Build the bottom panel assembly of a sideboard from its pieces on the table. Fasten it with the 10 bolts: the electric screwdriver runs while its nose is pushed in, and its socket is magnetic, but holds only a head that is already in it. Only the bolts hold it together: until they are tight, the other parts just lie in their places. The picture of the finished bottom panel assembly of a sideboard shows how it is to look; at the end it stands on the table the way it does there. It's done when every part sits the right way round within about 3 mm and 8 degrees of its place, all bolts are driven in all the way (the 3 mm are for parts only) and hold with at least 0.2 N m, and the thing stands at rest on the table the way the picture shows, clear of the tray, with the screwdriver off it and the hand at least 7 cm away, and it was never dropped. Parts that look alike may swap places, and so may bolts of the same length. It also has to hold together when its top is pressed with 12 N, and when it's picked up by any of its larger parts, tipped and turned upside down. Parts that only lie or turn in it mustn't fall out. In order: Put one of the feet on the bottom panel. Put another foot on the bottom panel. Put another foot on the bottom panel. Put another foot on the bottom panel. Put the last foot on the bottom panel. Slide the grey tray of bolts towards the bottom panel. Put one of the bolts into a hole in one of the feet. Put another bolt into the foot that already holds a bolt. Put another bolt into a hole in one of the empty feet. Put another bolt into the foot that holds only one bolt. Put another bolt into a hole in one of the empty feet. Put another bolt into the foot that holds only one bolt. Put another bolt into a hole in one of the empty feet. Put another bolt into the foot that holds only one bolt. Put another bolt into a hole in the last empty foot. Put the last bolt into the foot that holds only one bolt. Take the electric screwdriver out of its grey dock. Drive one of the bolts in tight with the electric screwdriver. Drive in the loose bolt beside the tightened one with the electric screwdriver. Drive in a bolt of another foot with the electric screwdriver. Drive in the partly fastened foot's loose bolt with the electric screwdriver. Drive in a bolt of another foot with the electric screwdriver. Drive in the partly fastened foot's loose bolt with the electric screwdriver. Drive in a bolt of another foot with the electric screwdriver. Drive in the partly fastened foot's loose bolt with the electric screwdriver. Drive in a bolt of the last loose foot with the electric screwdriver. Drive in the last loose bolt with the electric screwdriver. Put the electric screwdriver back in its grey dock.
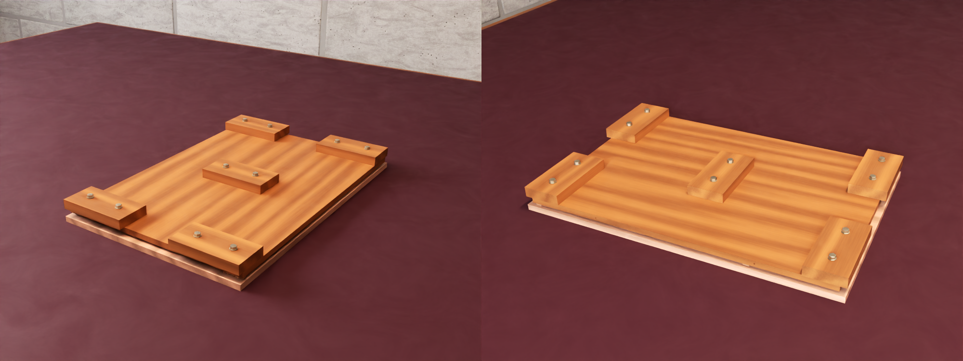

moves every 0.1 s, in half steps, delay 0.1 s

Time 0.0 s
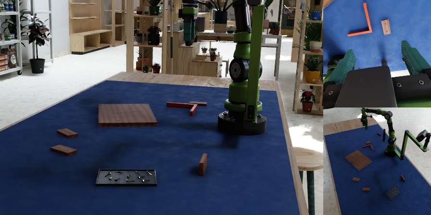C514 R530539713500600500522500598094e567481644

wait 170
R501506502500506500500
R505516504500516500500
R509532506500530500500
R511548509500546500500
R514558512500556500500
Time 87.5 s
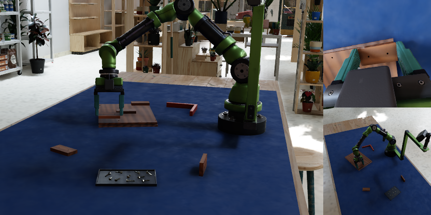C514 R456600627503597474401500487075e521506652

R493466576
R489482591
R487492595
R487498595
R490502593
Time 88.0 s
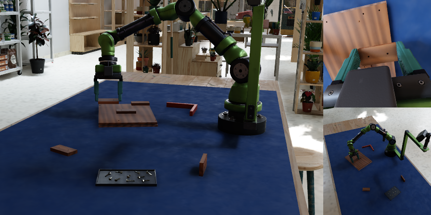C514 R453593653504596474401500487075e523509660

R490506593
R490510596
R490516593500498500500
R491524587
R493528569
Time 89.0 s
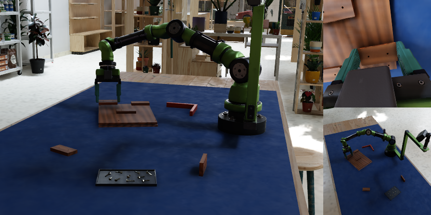C514 R449602684504596474401500487075e517528671

hold
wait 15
R500498500496502501500
R500498500490502500500
R500498500489500498500
R500498500492500499500
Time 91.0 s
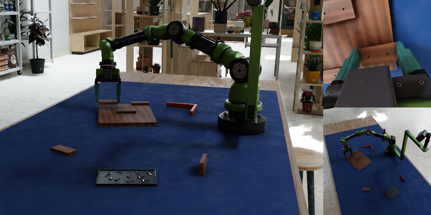C514 R449602684504595469401500487075e517529672

hold
hold
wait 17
R500502507
R499502523
R497504537
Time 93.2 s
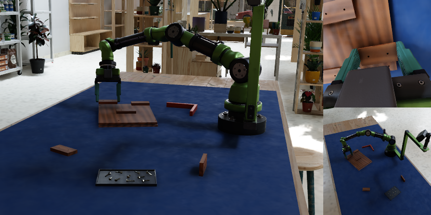C514 R449602685504594467401500487075e515534673

R496506542
R497510537
R498514521
R499516508
R500514503
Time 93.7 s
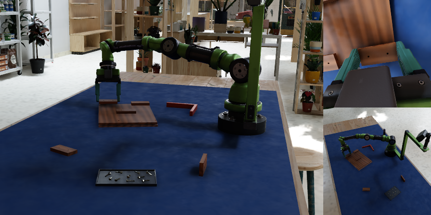C514 R448604694504594467401500487075e512547672

R498510501500500500515
R500504500
hold
hold
hold
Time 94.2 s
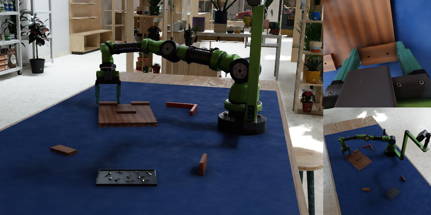C514 R448606694504594467401500487080e512548672

hold
hold
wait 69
R500494500
R499476498
R500462493500502500504
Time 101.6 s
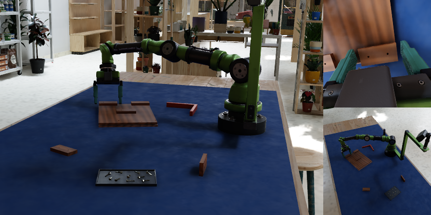C514 R448606694504594467401500487090e512547672

R503462476500504500500
R505470462500506500500e523410494
R505472455500506500500
R507472441503508500500
R511472416503510500500
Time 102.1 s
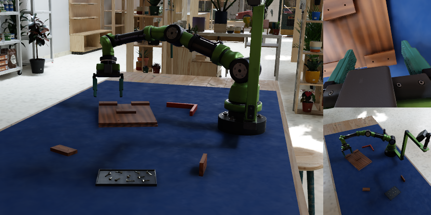C514 R449596685503594467400500492094e517525670

R512474400502512499500
R512476396502514499500
R510478397503516500500
R506480398502516499500
R503480397502514499500
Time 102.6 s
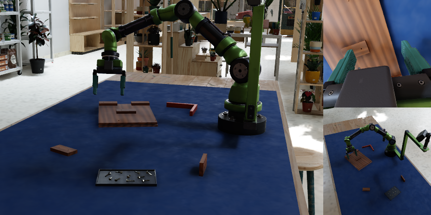C514 R452589657498595470400499506094e525506658

R500482397502514499500
R496486395502516499500
R493492394503518498500
R489494395504516499500
R483496397503516500500
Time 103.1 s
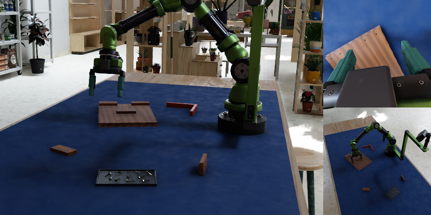C514 R452585628494596473402500521094e526499644

R480500396502516499500
R477502396502516499500
R476506397502516499500
R475508400502516499500
R471508401503516500500
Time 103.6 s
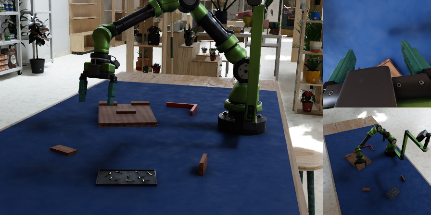C514 R447586599491597477407500536094e520502630

R466508401503514500500
R463512404502514499500
R462518402502514499500
R465520402502514499500
R465520407502514499500
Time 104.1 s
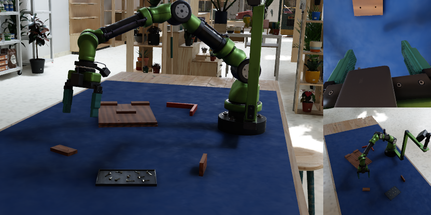C514 R439589574490598480412500547094e513512615

R472524427501510502500
R484532457501504502500
R491528484500502500500
R497514495
hold
